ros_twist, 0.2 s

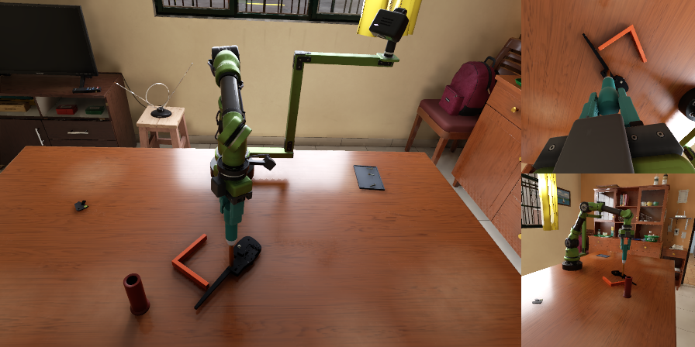R 457 7 228, 2 -4 -100, -85 -52 1, 37. Camera 1037 26 797, -79 7 -61, 4 100 5

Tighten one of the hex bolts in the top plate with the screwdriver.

twist: {linear: {x: 0.000, y: 0.000, z: -0.006}, angular: {x: 0.00, y: 0.00, z: 0.00}}
gripper: {position: 0.027}
